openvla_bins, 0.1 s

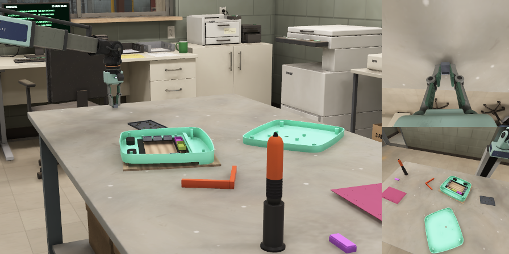R -326 -107 2376, 1 97 23, -88 12 -46, 19. Base. Camera 473, -1 -97 -23

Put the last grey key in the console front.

131 124 120 128 133 129 41 128 128 128
